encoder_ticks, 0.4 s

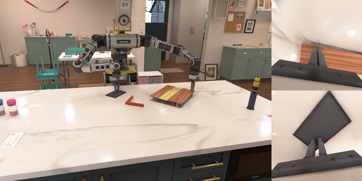R joints 47 34 -79 121 -127 95 69, 300 -91 15, 0 0 -100, 21 -98 0, 11. L joints 67 55 -71 59 -101 83 -134, 510 462 65, 0 0 -100, 69 -73 0, 5. Torso joints 386. Base. Camera 1789 -300 559, -91 22 -34, 23 97 2
2586,2440,1154,3424,607,3130,2836,11,2810,2674,1237,2715,903,2991,518,5,386,0,0,2048

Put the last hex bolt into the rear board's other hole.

2586,2439,1153,3424,605,3129,2836,8,2806,2668,1235,2706,902,2986,514,0,386,0,0,2048
